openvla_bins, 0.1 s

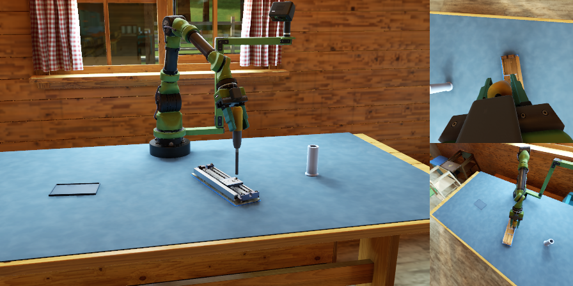R 77 -55 1478, 27 94 -20, -87 14 -48, 39. Camera 570, 0 -96 -28

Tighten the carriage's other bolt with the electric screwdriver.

128 130 128 128 128 128 79
